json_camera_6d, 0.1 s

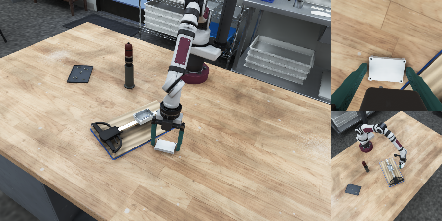R 0 121 887, -10 80 59, -97 -22 14, 80. Camera 1448, 8 -75 -66
{"arm": {"position": [0.000, 0.121, 0.887], "rotation": [-0.239, 0.553, -0.798, -0.966, -0.216, 0.139], "gripper": 0.080}}

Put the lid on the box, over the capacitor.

{"arm": {"position": [0.000, 0.121, 0.887], "rotation": [-0.239, 0.553, -0.798, -0.966, -0.217, 0.139], "gripper": 0.073}}
